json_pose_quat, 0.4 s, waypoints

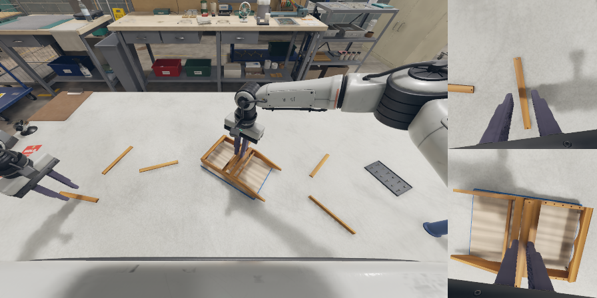R 510 -64 102, 0 1 -100, 57 82 1, 16. L 359 575 60, 0 -2 -100, -98 18 0, 34. Base. Head 0 52. Camera 145 1 593, 62 0 -79, 0 -100 0
{"right": {"position": [0.510, -0.064, 0.102], "rotation": [0.003, -0.300, -0.954, -0.005], "gripper": 0.016}, "left": {"position": [0.359, 0.575, 0.060], "rotation": [0.007, 0.642, -0.767, 0.005], "gripper": 0.034}, "base": [0.000, 0.000, 0.000], "head": [0.002, 0.907]}

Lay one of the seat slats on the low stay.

{"right": {"position": [0.510, -0.064, 0.088], "rotation": [-0.001, -0.300, -0.954, -0.003], "gripper": 0.012}, "left": {"position": [0.359, 0.578, 0.038], "rotation": [0.001, 0.641, -0.767, 0.000]}, "head": [0.003, 0.909]}
